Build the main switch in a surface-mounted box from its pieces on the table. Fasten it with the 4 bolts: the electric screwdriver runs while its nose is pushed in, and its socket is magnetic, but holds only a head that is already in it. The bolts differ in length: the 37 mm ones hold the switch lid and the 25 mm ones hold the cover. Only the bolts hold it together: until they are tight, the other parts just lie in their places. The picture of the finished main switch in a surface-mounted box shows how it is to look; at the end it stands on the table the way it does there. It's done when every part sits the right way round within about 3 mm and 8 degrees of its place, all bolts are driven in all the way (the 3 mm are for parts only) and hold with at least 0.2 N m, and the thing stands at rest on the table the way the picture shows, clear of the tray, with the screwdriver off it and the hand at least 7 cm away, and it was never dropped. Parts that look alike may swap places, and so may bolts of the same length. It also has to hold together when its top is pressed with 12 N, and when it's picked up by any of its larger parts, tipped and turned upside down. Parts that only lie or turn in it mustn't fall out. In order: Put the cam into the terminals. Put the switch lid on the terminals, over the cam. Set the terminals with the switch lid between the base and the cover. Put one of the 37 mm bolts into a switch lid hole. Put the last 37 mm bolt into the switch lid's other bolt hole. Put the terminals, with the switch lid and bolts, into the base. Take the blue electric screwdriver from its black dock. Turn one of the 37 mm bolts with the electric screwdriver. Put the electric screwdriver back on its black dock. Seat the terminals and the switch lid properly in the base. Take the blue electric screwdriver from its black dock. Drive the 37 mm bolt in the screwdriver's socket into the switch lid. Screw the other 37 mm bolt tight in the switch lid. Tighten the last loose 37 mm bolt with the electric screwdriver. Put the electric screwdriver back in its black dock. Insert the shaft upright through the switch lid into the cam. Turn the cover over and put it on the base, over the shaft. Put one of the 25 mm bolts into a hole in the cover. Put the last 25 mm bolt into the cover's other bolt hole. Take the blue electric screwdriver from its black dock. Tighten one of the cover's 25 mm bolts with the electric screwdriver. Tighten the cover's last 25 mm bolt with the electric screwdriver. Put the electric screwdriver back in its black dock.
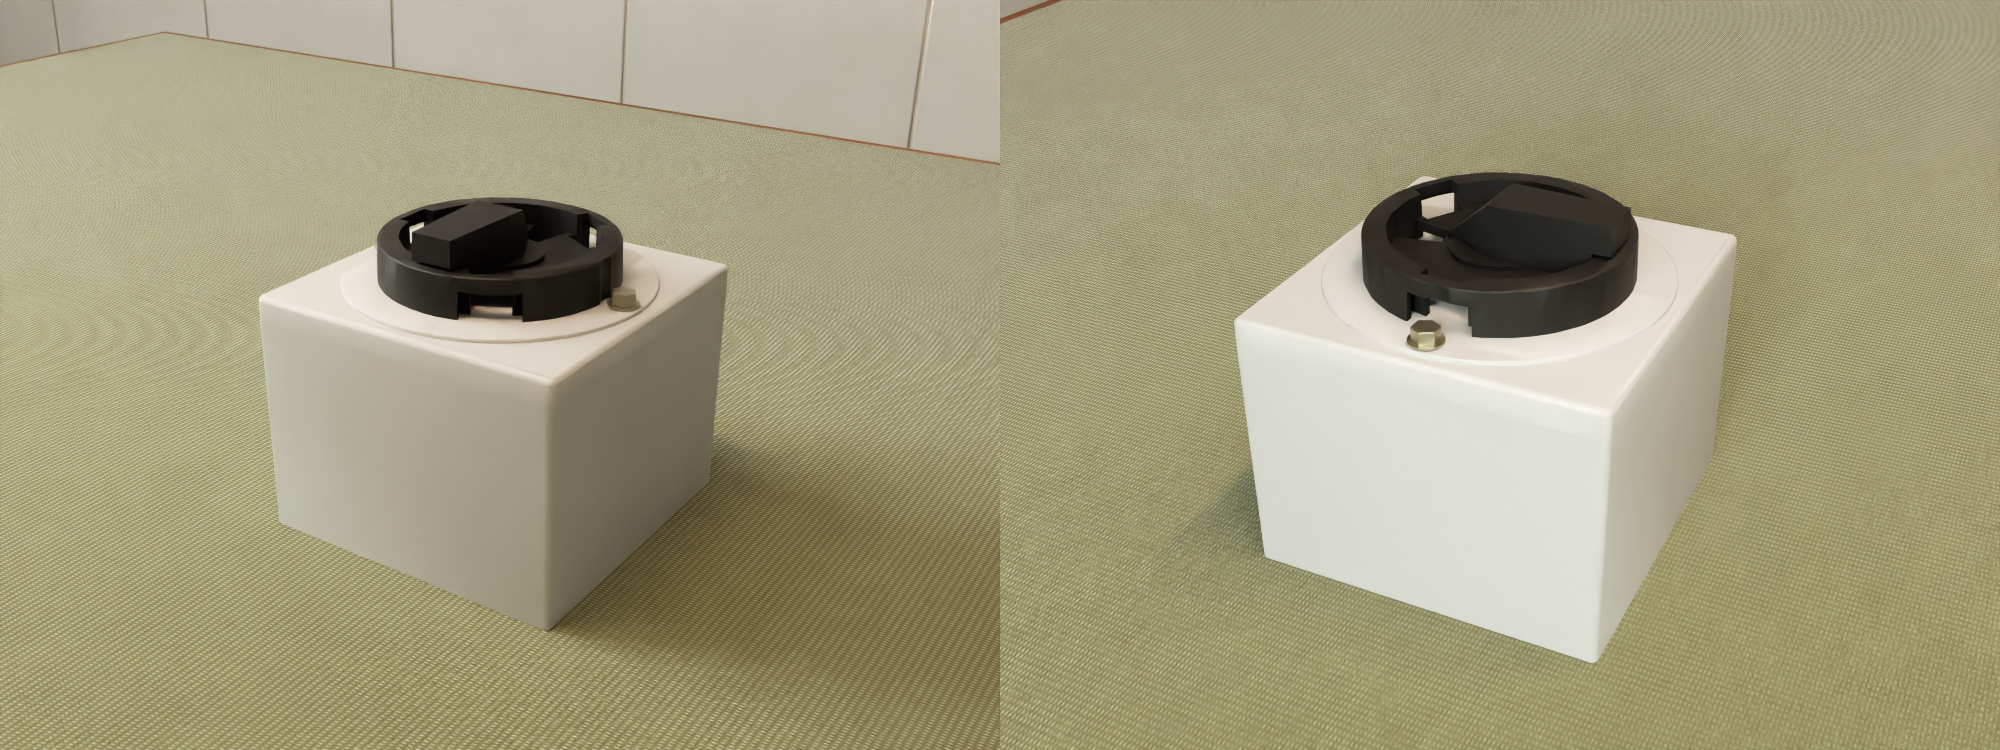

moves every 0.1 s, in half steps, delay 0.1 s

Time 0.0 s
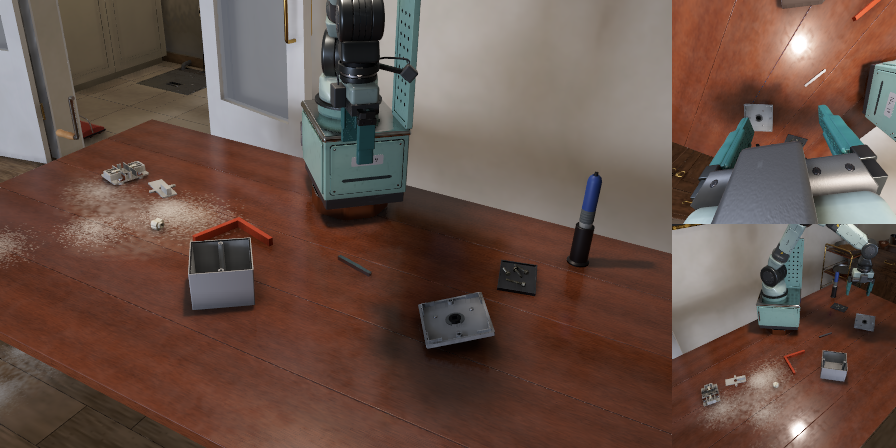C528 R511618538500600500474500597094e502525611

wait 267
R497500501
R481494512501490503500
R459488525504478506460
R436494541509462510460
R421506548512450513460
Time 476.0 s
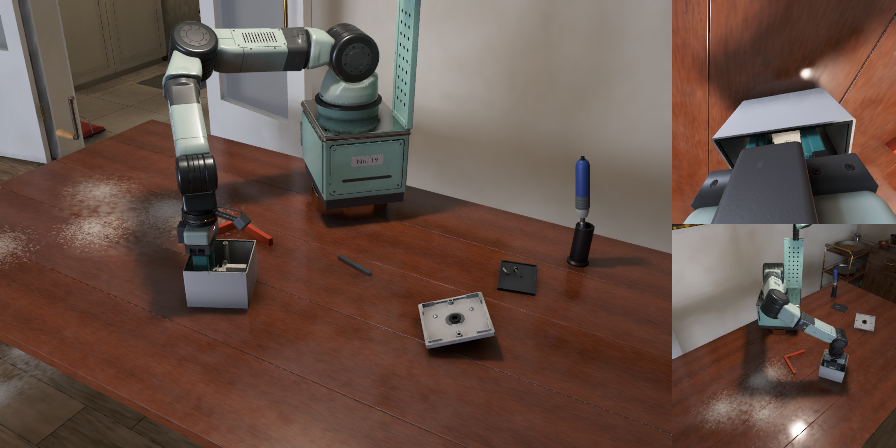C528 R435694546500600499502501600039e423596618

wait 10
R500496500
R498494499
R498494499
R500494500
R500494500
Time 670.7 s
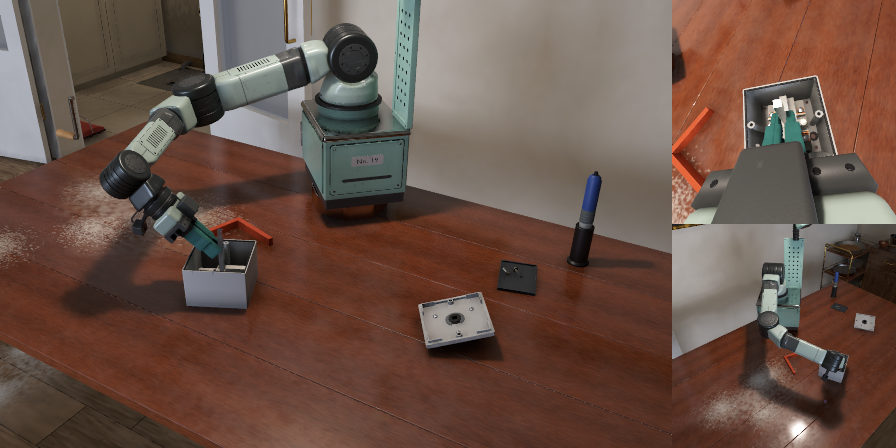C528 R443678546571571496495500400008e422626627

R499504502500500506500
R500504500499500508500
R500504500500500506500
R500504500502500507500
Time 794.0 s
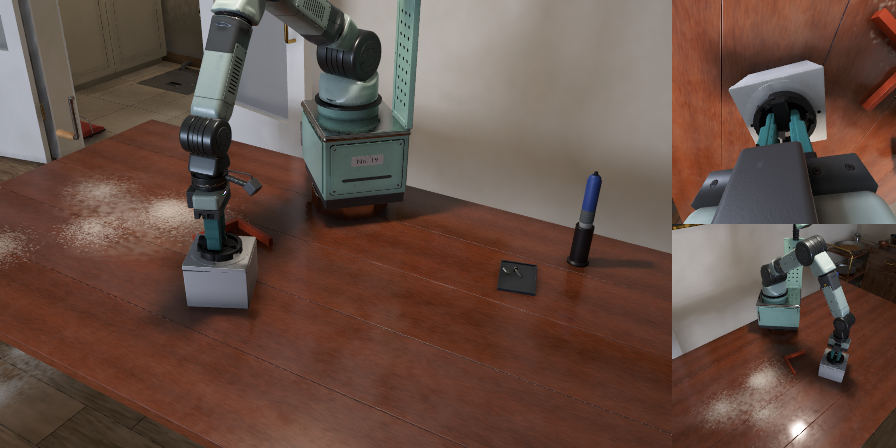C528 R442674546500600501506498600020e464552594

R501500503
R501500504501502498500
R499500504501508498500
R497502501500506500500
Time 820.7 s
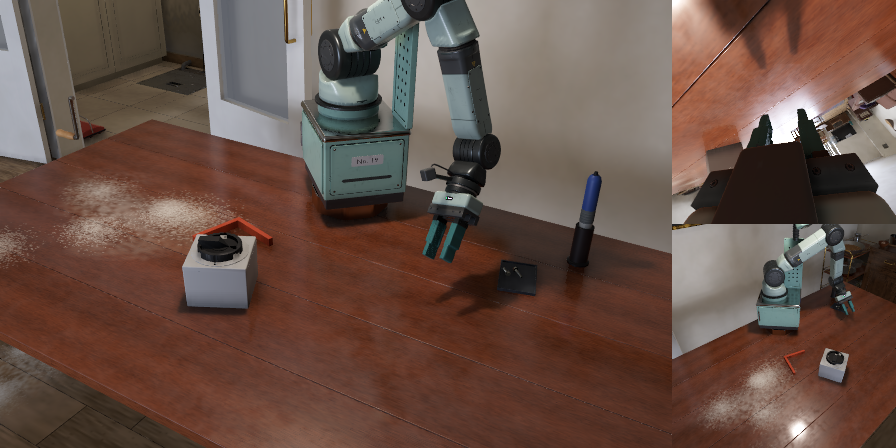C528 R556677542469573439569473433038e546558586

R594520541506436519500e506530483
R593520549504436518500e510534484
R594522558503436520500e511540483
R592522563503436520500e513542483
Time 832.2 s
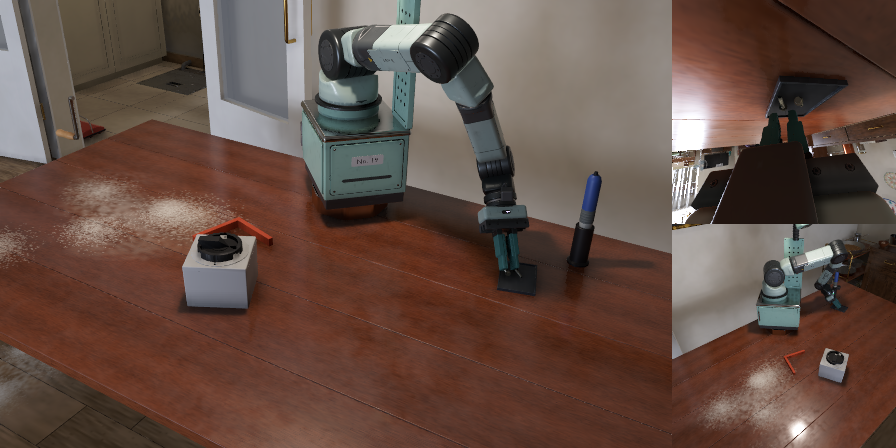C528 R594695560509573433599500514014e552583577

R499508497
R501504498
hold
hold
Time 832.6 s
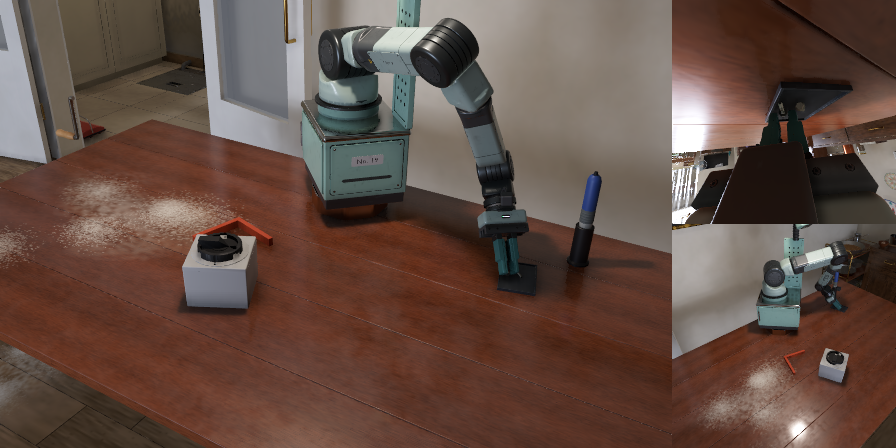C528 R594697560509574433599500514014e552584577

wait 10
R500502500
R502504501
R500500500
hold
hold
hold
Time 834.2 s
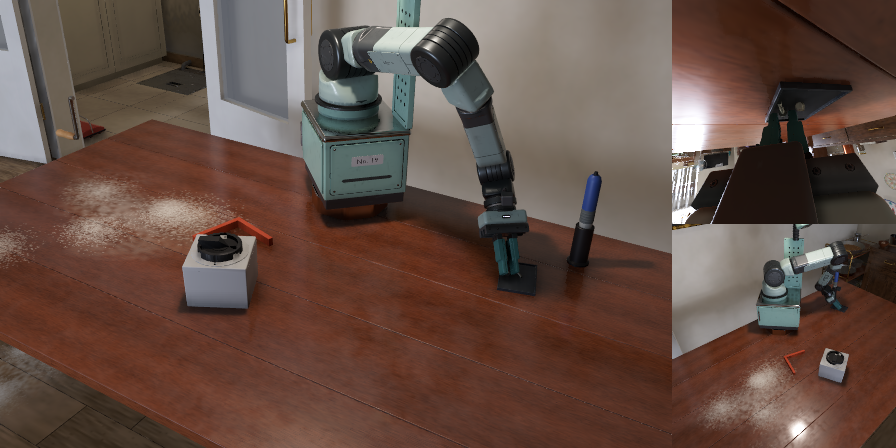C528 R594697560509574433599500514014e552584577

hold
hold
R500500500500500500486
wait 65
R500496500500502500500
R496480499500504500500
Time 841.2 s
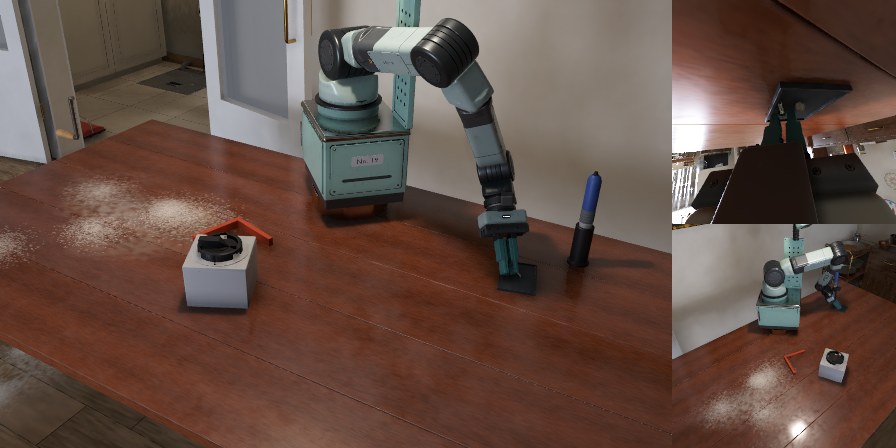C528 R594697560509574433599500514011e552584577

R491462497503508499500
R477460487510518497500
R461468479515530495500
R443474470519544494500
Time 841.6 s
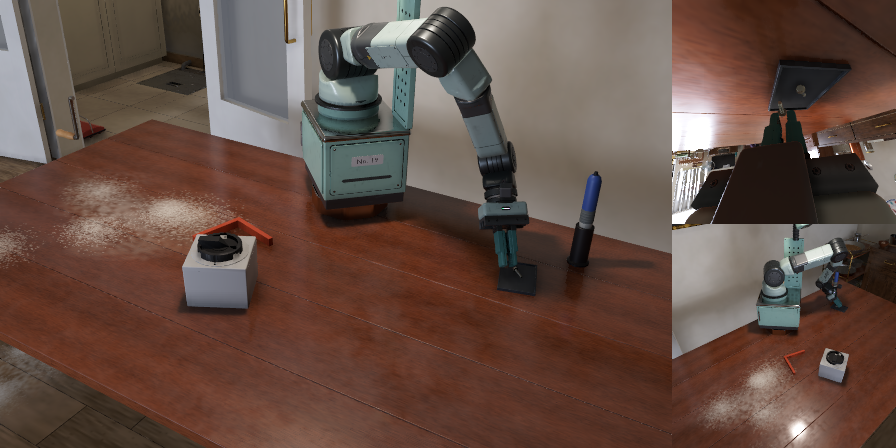C528 R591690558504576435600498504011e547576577

R428478465521554495500
R420484458518560496500
R416490456515562499500
R410496454512564502500e449502481
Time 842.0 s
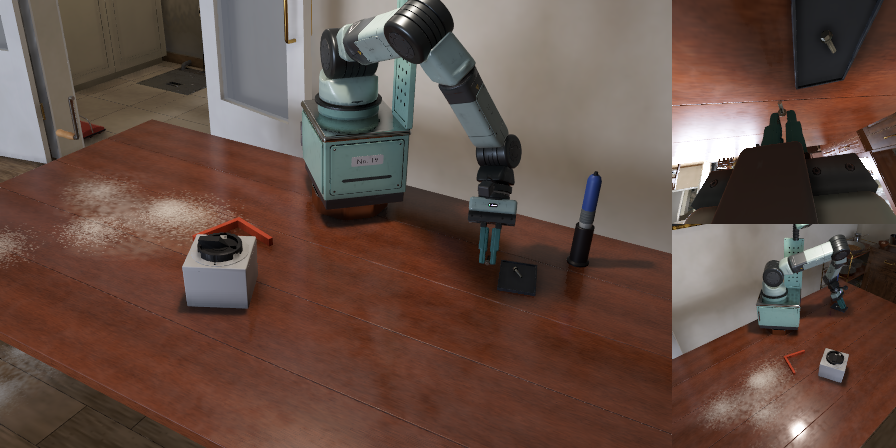C528 R576686550484584448594497466011e535571574

R406498453509564505500
R408504456504562508500
R408508456500562511500
R411512457495562513500
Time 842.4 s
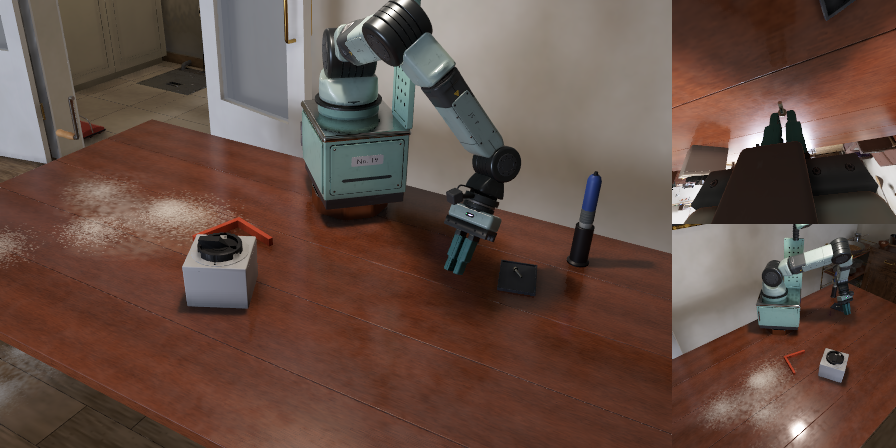C528 R556686541461585466568502427011e527574570

R415514458492560516500e485544482
R422518463489558517500
R431524466489552517500
R449532475490542516500
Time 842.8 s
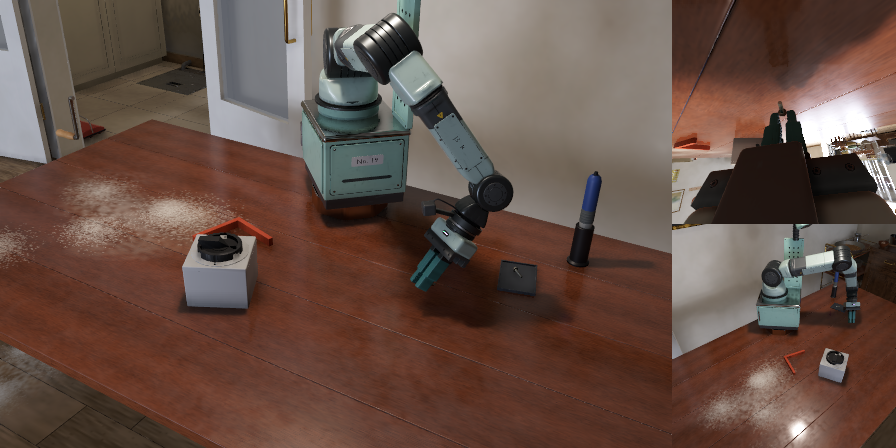C528 R539689533440578483531503405011e525584567

R466536483491528512500
R483530489495514507500
R496520494
R501514498
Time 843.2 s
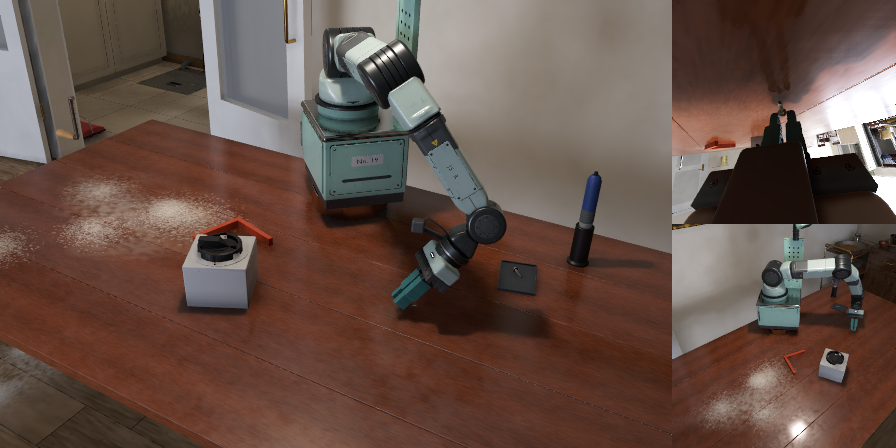C528 R533696530433573491513500401011e527593565

R500510500500500500514
R500504500500500500511
hold
hold
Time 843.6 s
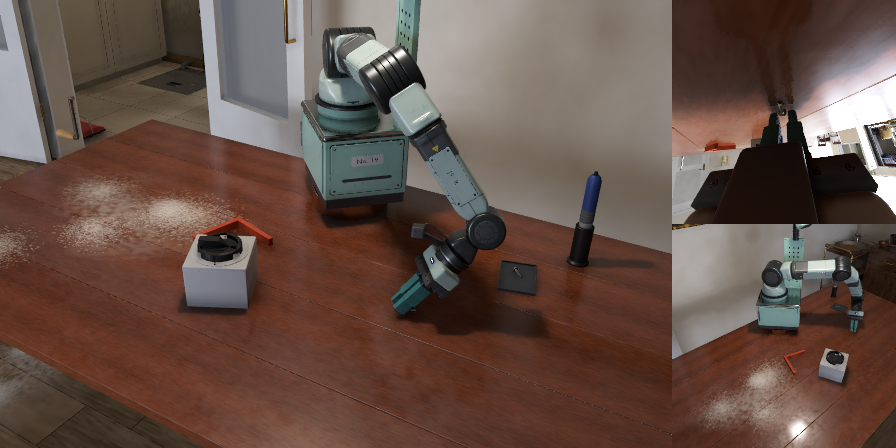C528 R533697530432573491513501401020e527594565

hold
hold
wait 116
R502496501
R510476502
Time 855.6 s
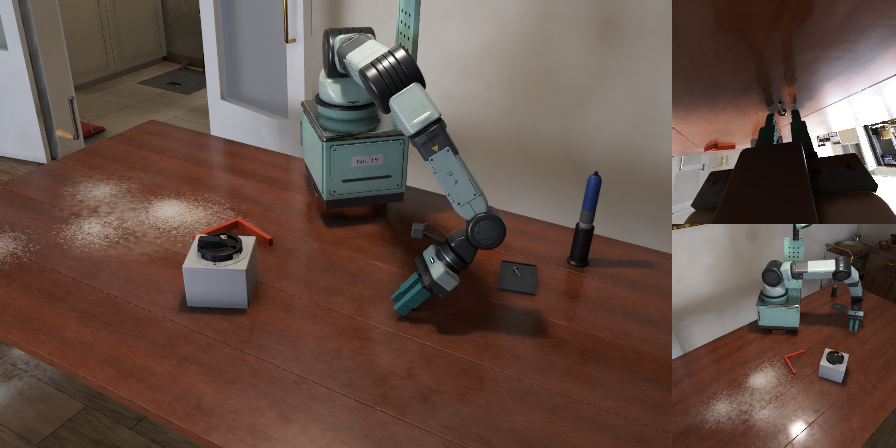C528 R533697530432573491514501401022e527594565

R518460502499500496500
R515460501501500485500
R506472502504502472500
R498482499506502453500
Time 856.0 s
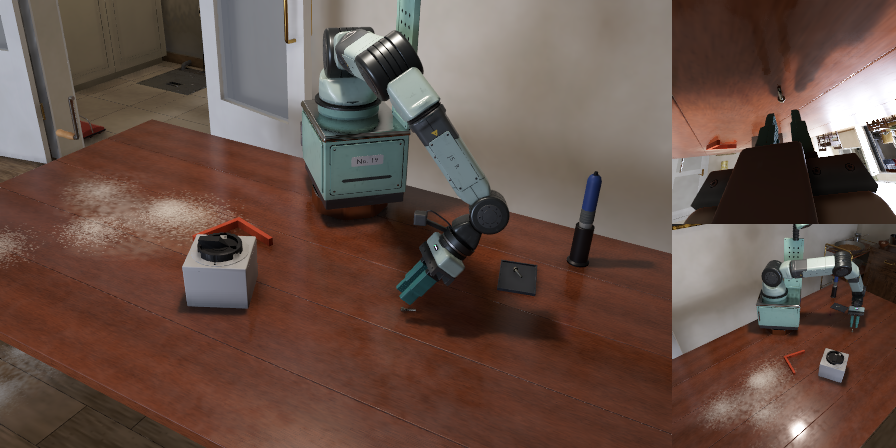C528 R535690530440580492513500401022e522585566

R494486500507502441516e373448503
R491488501509502435500
R491490501510502431500
R490490498509502429500
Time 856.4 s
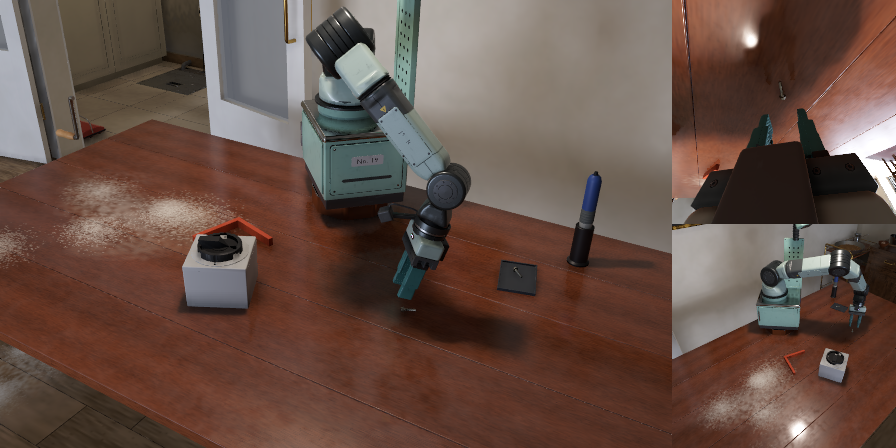C528 R534687530481598498512500401038e495576568

R490492498508502431500
R488496498510500431500e344564537
R490498498509500435500
R492502497507502447500
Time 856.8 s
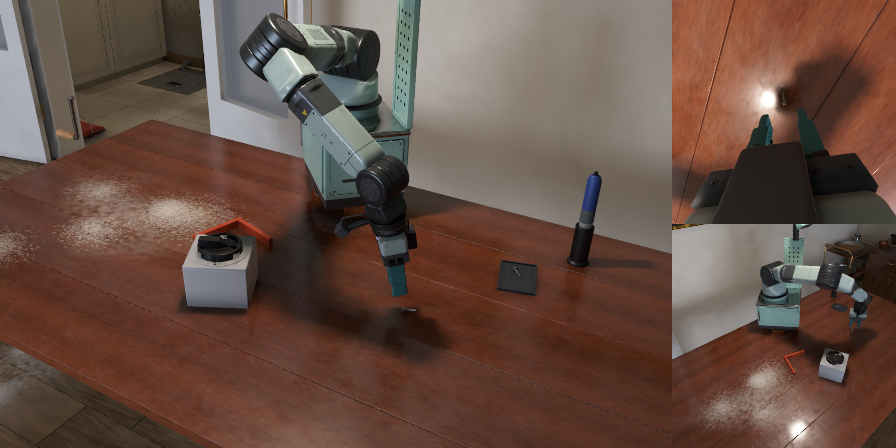C528 R532686530528596504511500401038e465586575

R499504497506502462500
R500504500503500480500
R500502500501500492500
hold
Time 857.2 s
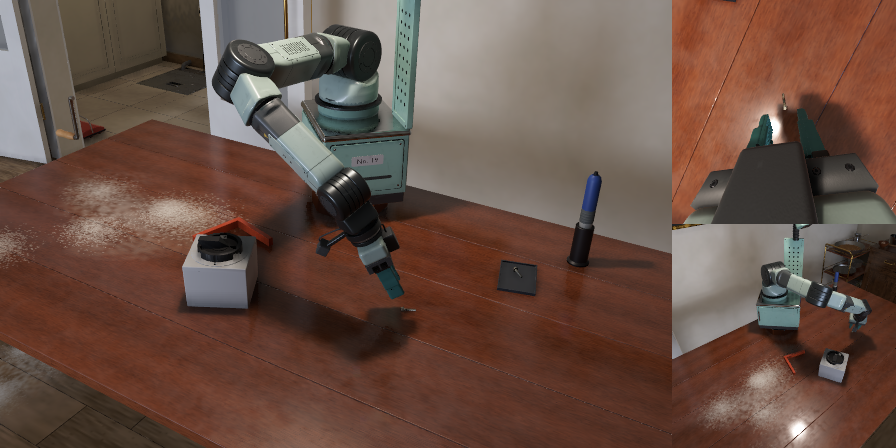C528 R531686530544589505511500401038e456596579

R500500500
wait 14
R500500500500500500479
R504508501502500490500
R508516501503502475500
R510524502505502463500
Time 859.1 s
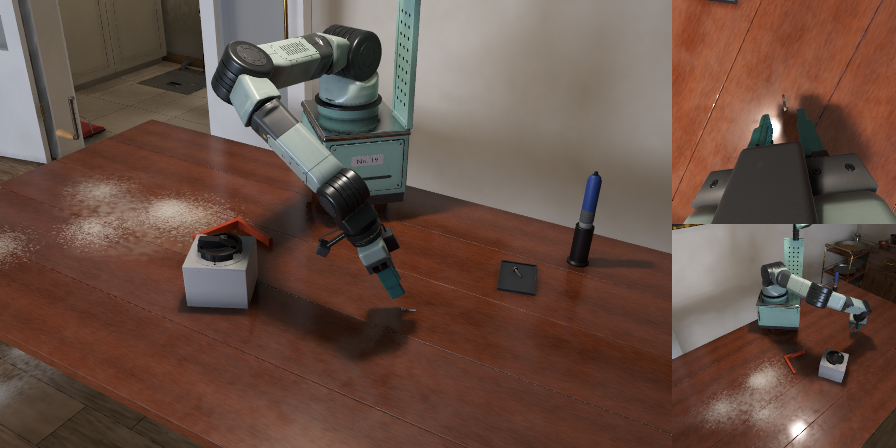C528 R532687530549587506511501401022e453602580

R512526502504502459500
R513528500503502456500
R513526500503502456500
R510522502503502467500
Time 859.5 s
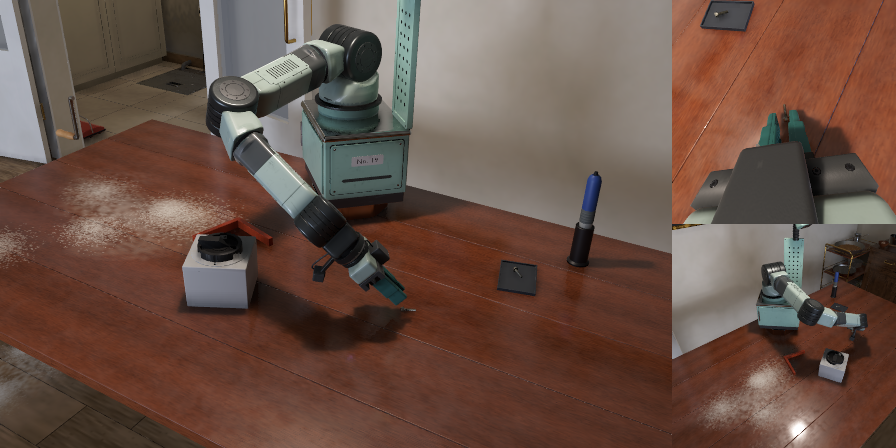C528 R534692530569572507510500400017e448618586

R510520502502502482500
R510516502
R508512501501500498500
R504506499
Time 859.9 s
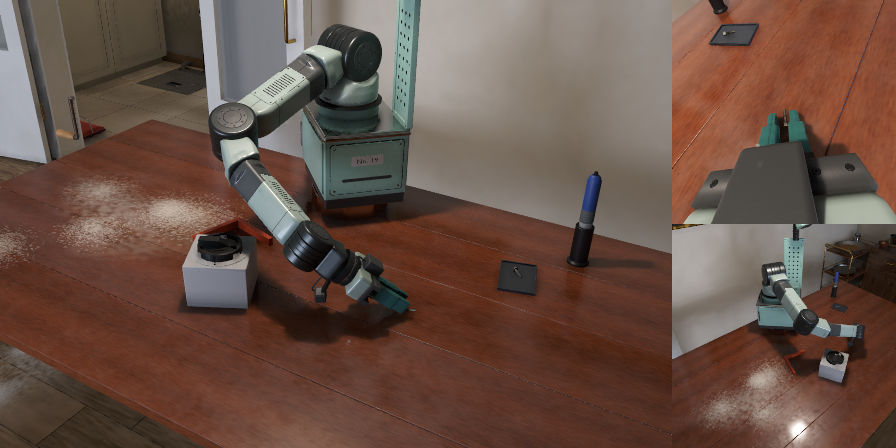C528 R537697530580559507509501400017e448632589

hold
R500502500
hold
hold
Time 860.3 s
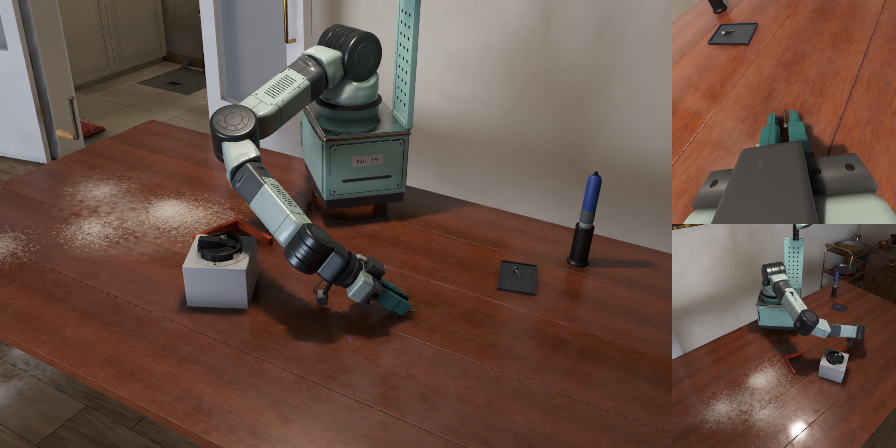C528 R537697530580559507509501400017e448632589

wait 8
R503502499
R506504500e503512503
R506504500
R506504500
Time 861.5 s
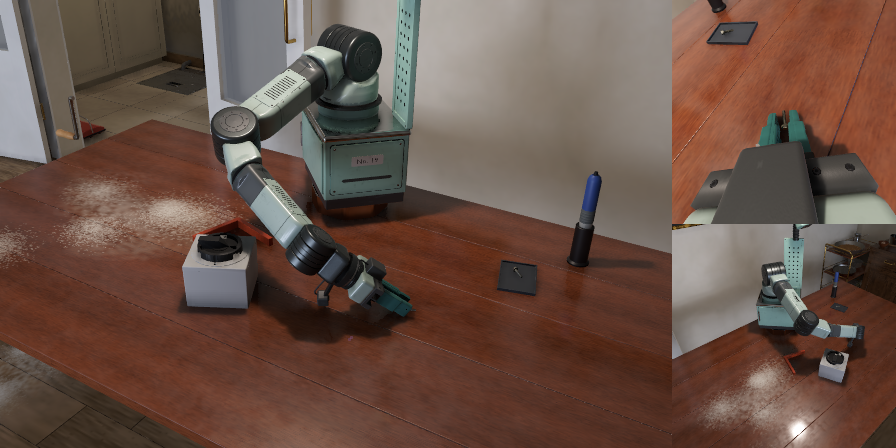C528 R538698530580559507509501400017e449633589

R500500500
hold
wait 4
R500500500500500500483
hold
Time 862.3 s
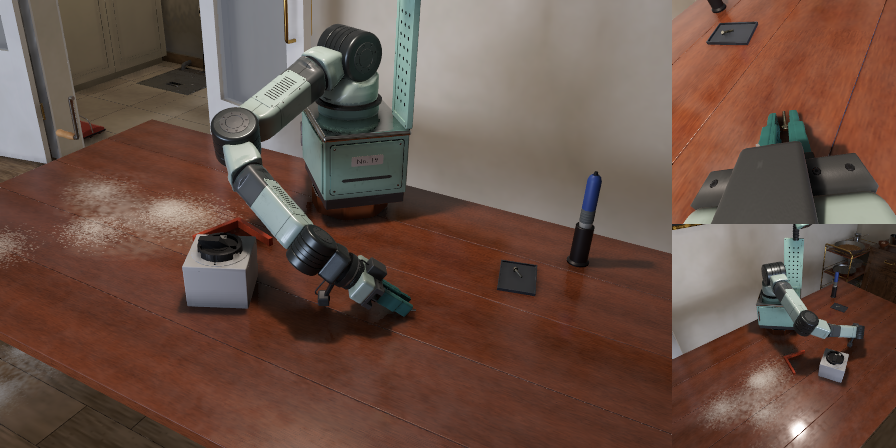C528 R538698530580559507509501400017e449634589

hold
hold
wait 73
R498486499502502501500
R494462500504502501500
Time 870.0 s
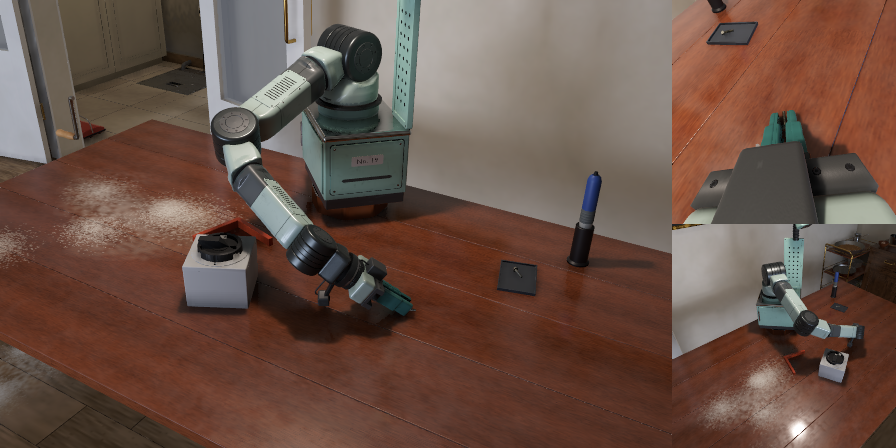C528 R538697530580559507508501400011e448633589

R479442499512506509500
R463434501526512516500
R442434500538520525500
R427440501543526528500
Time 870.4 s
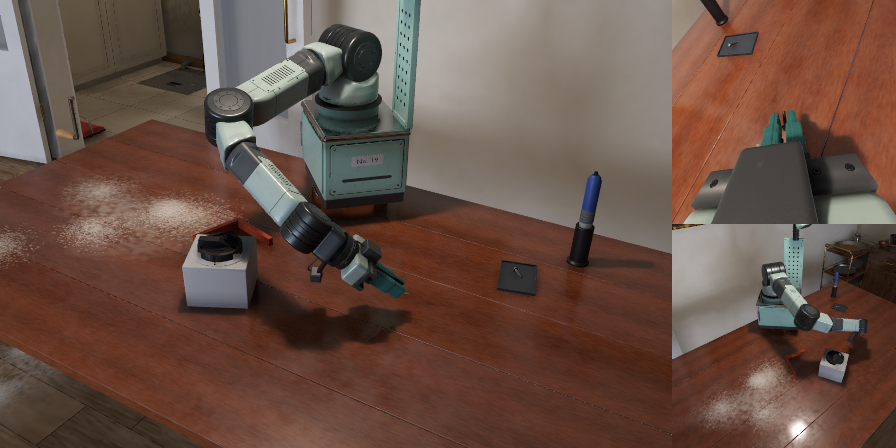C528 R530684530574566511498518402011e445617588

R415448499543528533500
R406456500545530535500e501412498
R400462500544532537500
R395464502542534537500
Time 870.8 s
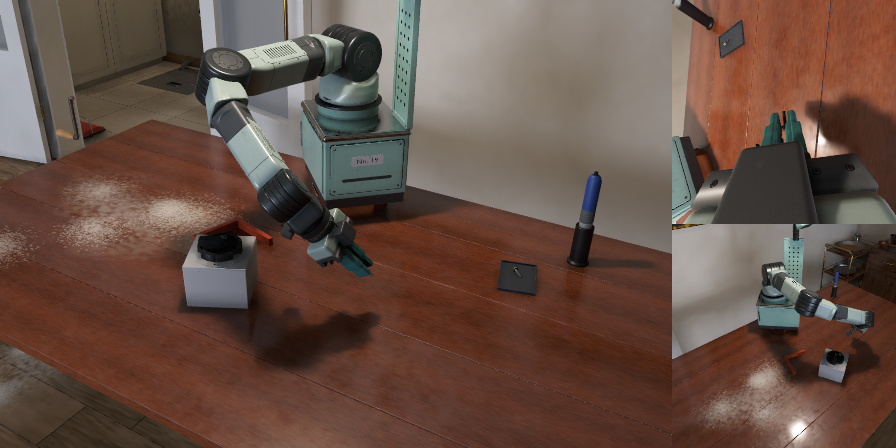C528 R511674530560578519469544416011e444598588

R395468502538532537500
R391472501535534538500
R390476498534536540500
R387480499534536542500e520468492
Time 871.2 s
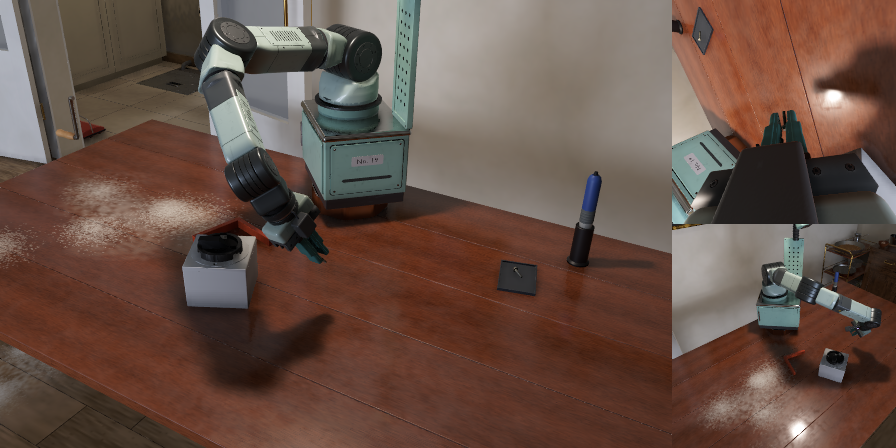C528 R489668531543586527438550440011e447585588

R389484502531536543500
R390488502528536544500
R391492501526538546500
R396496500523538547500
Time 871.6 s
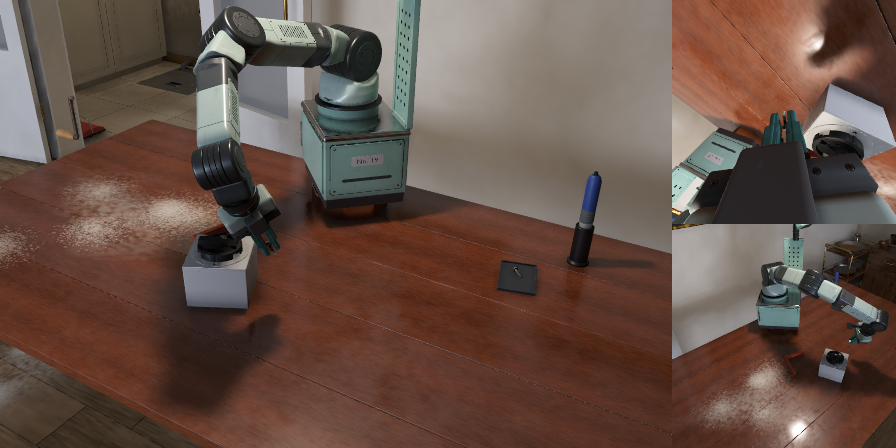C528 R466665531524590537411536471011e452581585

R404502501520538545500
R412508502518536545500
R431516502514528537500
R448522502511520529500
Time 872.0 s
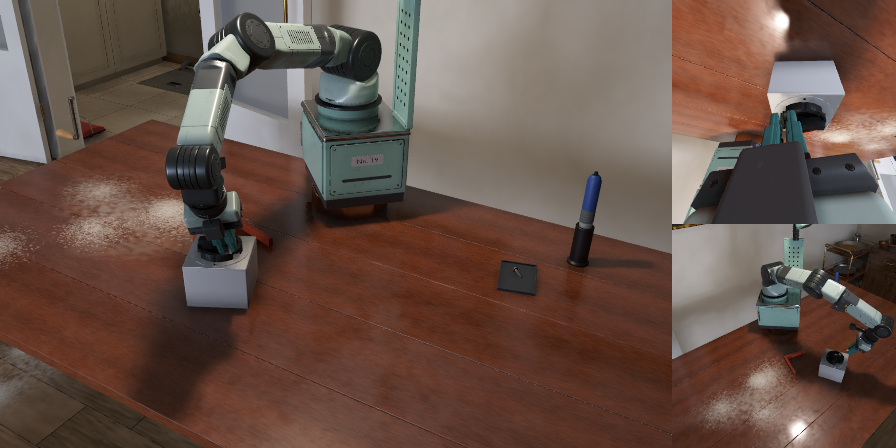C528 R448666532508589545400509498011e457585581

R468520501506512519500
R487512500
hold
hold
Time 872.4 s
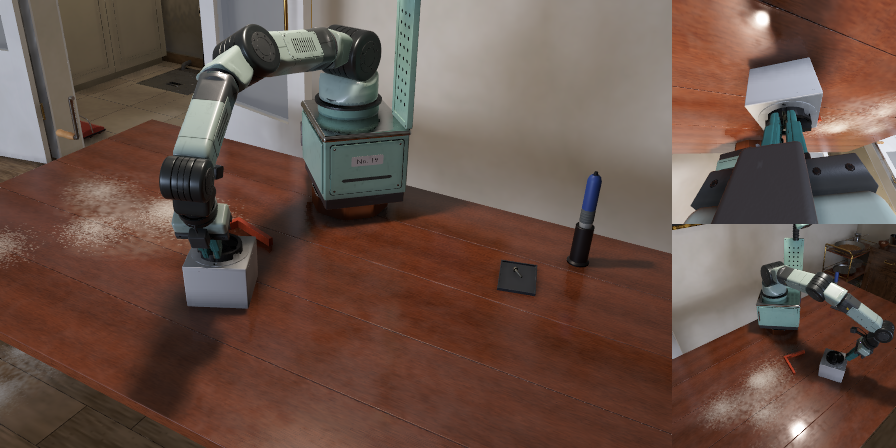C528 R443669532503588547400501504011e458588579

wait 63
R500502500
R500506500
R498510499
R498512499
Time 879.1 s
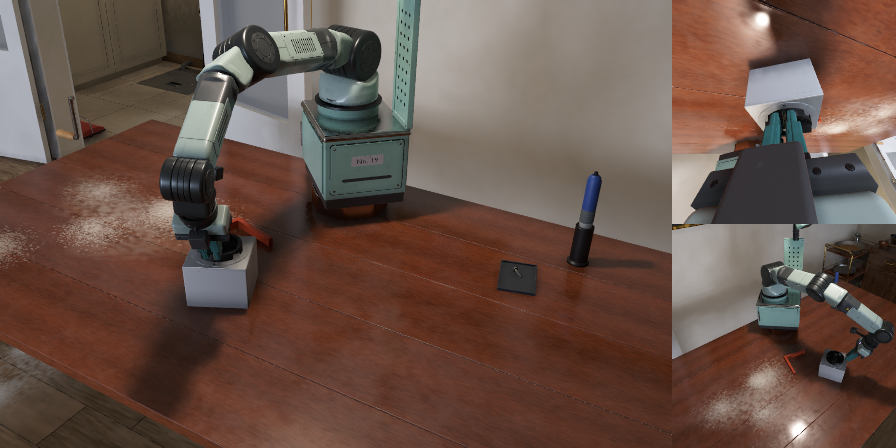C528 R443670532503588547400501504011e458588579

R500512500501500498500
R500510500
R500510500
R500510500
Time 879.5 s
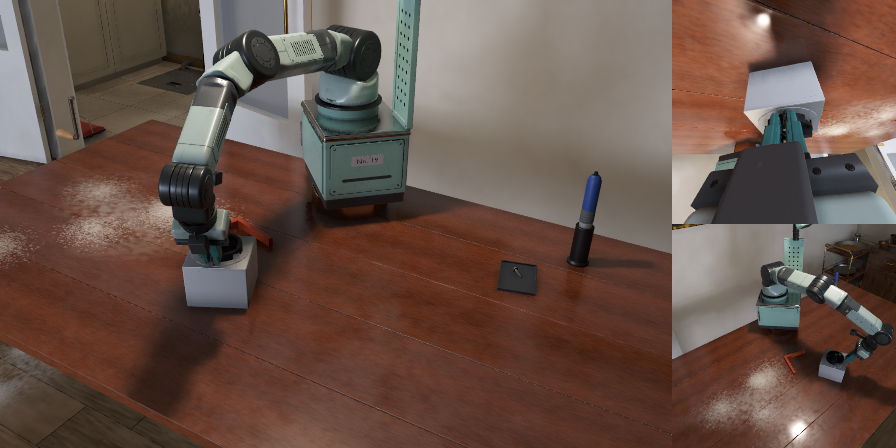C528 R443672532503588547400502504011e458591578

R500512500
R500512500
R500512500
R500512500
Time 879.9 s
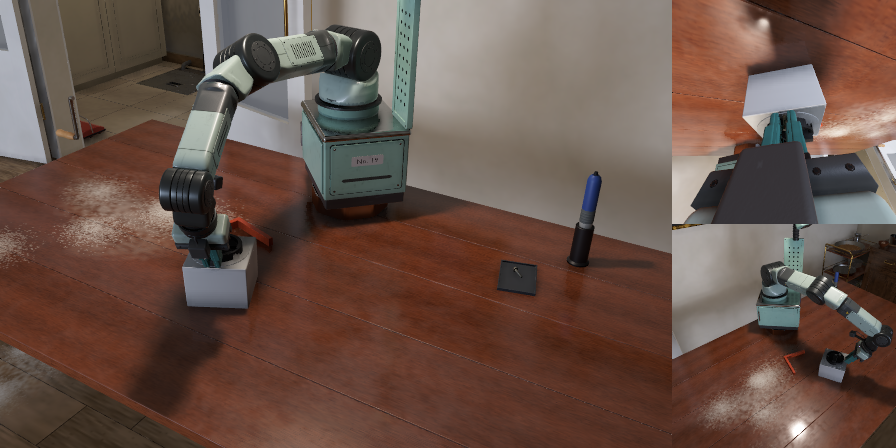C528 R443675532503588547400502504011e458592578

R500510500
hold
hold
hold
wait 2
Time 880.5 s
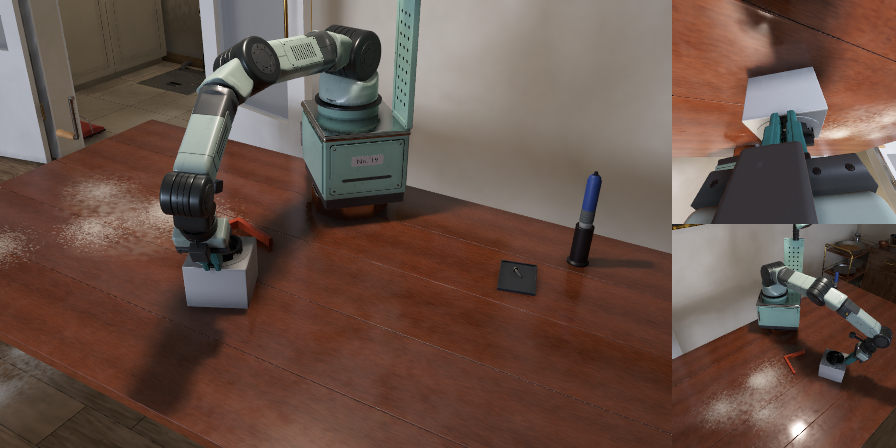C528 R443676532503588547400502504011e458593578

R500500500500500500515
R500500500500500500504
hold
hold
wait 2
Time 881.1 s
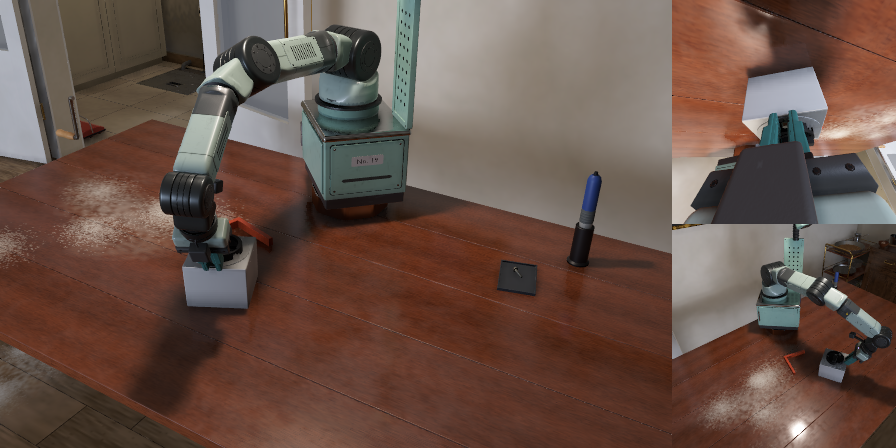C528 R443676532503588547400502504015e458593578

hold
hold
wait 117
R501492498
R501472492
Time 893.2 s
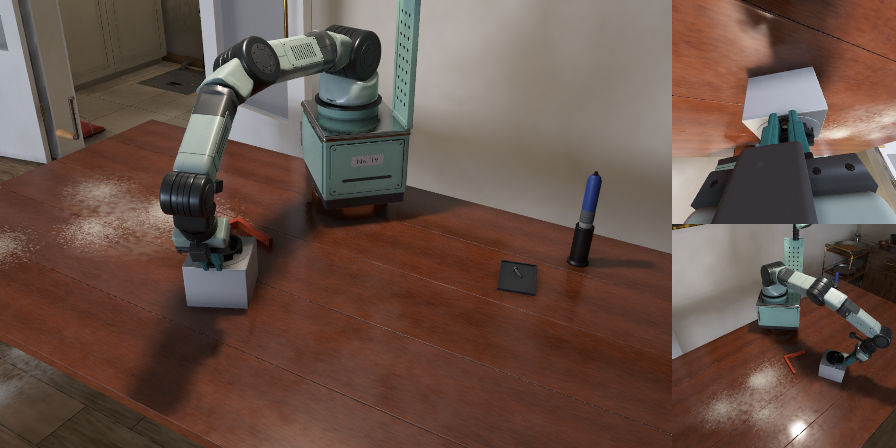C528 R443675532503588547400502504015e458593578

R505456487498498499500e501484503
R516454487496490494500
R530464488491480488500
R543476486483466481500
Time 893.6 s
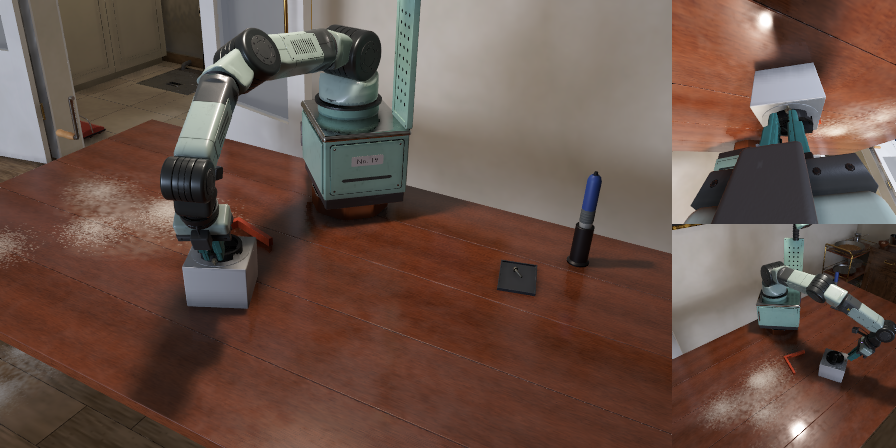C528 R446667529504590544400506496015e458587579

R554486486477454477523
R564490483474446473500
R572494484473444475500
R579496482472442477500
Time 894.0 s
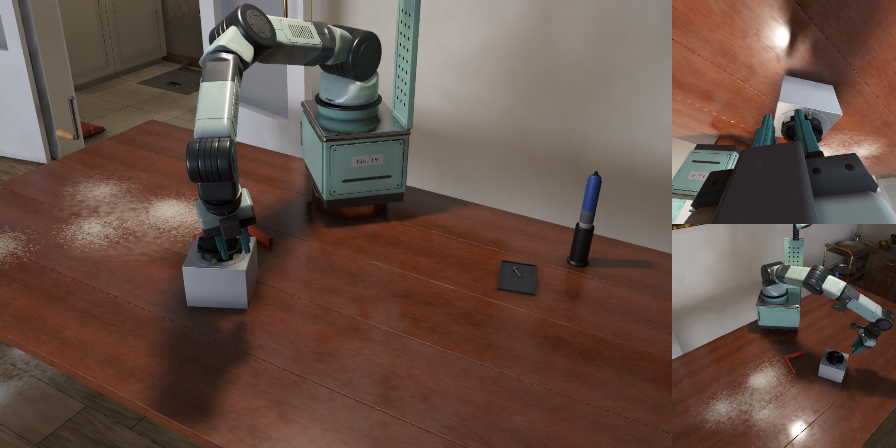C528 R459665526506595529411518459038e456577584

R583498483472442479500
R591500484471440481500e489480517
R593502489469440485500
R599502492468440488500
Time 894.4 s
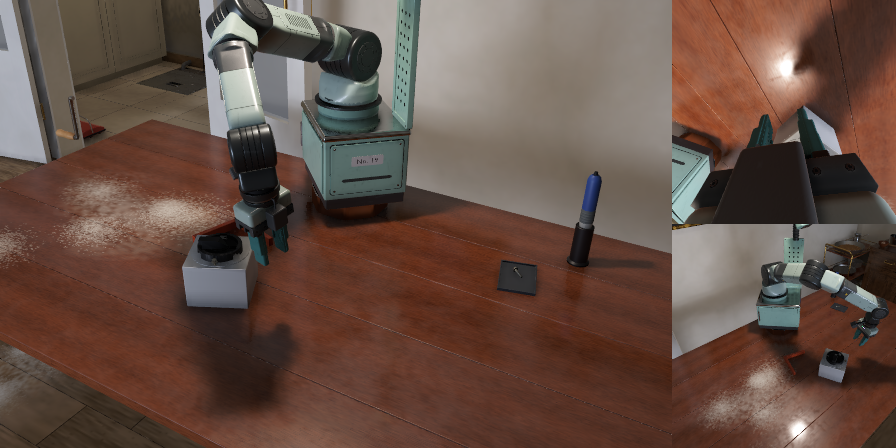C528 R478665522510599512440515422038e454572587

R606502494469440491500
R608502501470442493500e508488501
R614504508470442495500
R613506512469444497500
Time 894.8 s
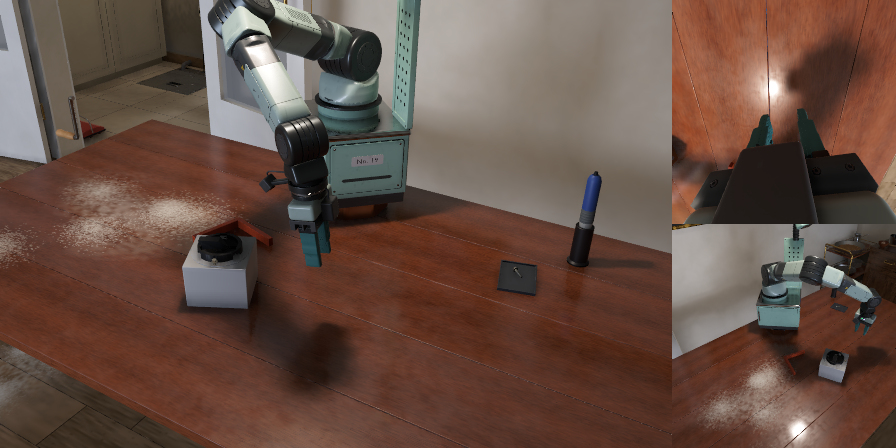C528 R500665522513599495478498402038e456569587

R613508516470446500500
R609508521471448502500
R606508526471452502500e547476483
R608508531471452504500
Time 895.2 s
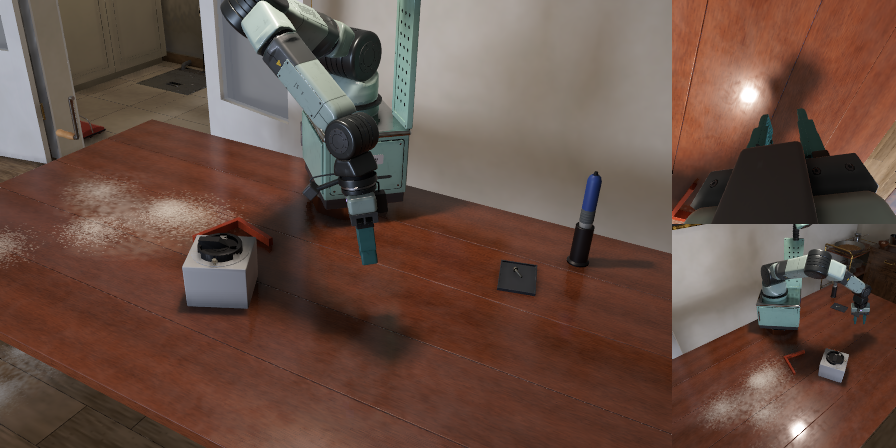C528 R524667526516596479517477404038e465564584

R605508534472454507500e571472481
R605508539471454509500
R600510541472456511500e570492477
R602512548472456513500
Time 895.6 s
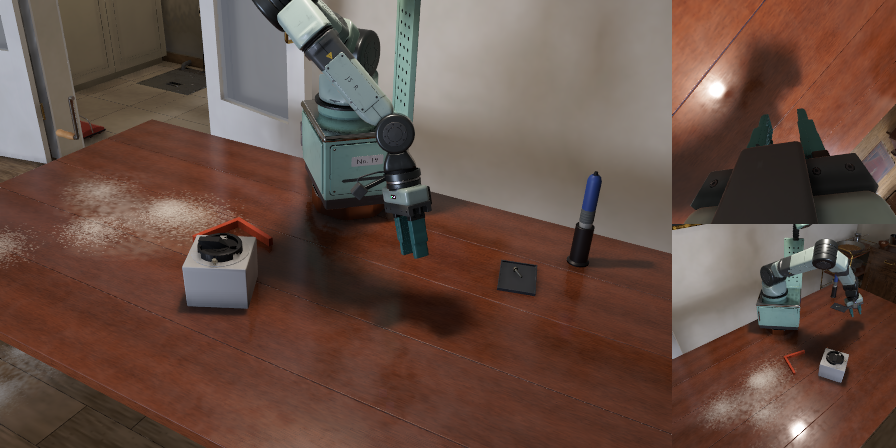C528 R543669533519593468545462419038e476559581

R597512550469456514500
R595510554469456516500
R593512555468456518500
R589512558466454522500
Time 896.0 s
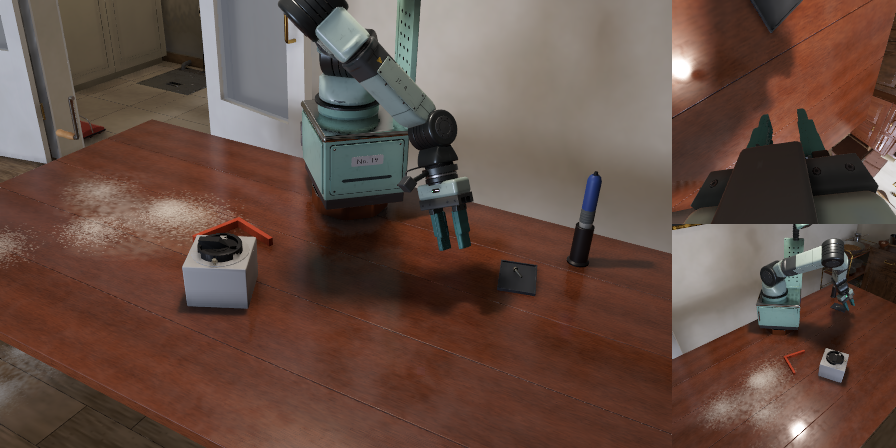C528 R566671545522586453574454451038e495564573

R584514561464454523500
R585518565463452527500
R575522562461454530500
R571524562460454532500
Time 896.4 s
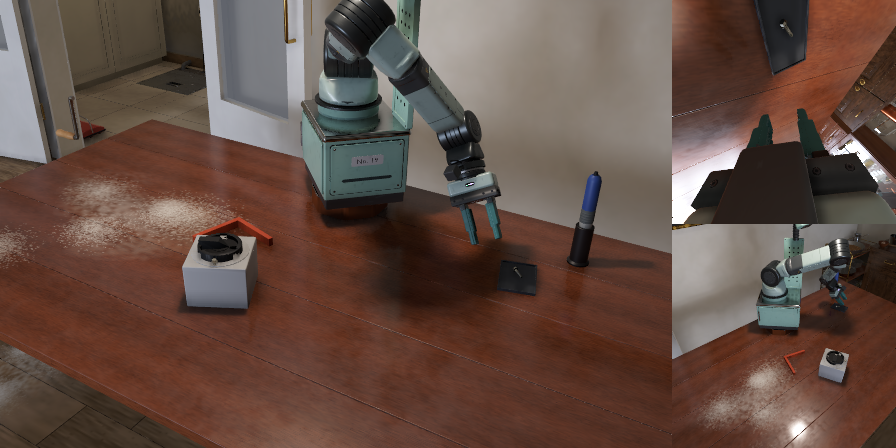C528 R583675558524576440592463491038e519570571

R560528556460458534500
R549532546460462534500e621548523
R545536540462464533500
R536540528471472528500
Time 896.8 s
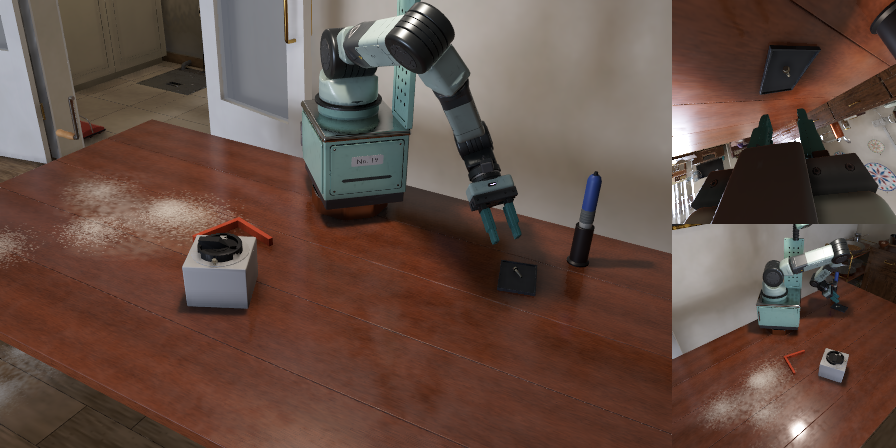C528 R594682568527563427596489526038e545579575

R526536516480482518500
R514522509490490509500
hold
hold
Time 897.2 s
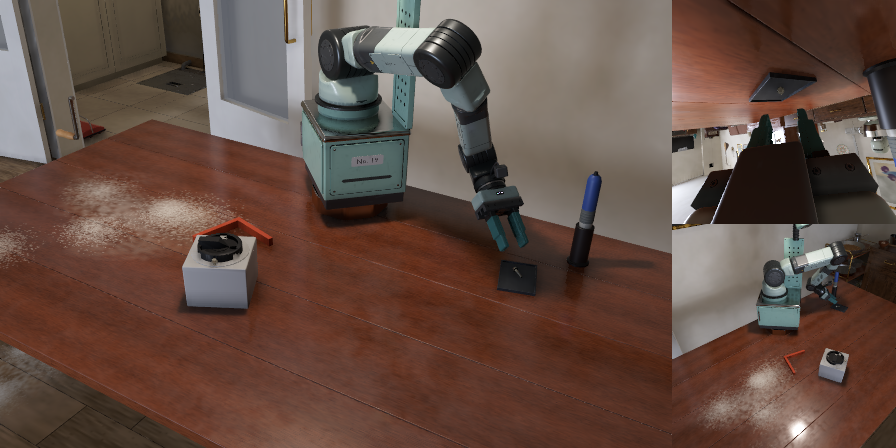C528 R598686570528559424594500535038e554585578

hold
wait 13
R500502500500500500479
R503512492500502500500
R506526485
